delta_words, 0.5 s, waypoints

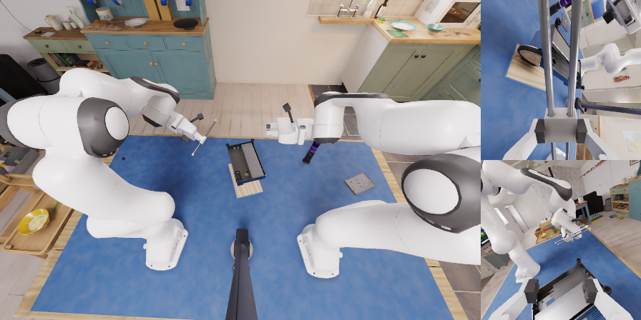R 125 541 520, -99 9 9, 12 39 92, 52. L -193 647 554, 83 43 -37, 21 -84 -50, 32. Camera 901, 0 83 55, 100 0 0

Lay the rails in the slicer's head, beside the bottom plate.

R left 72 down 9 away 1 tipaway 21 ccw 4 tipleft 3 L right 128 up 70 near 22 tipnear 19 ccw 19 tipright 15 close 6
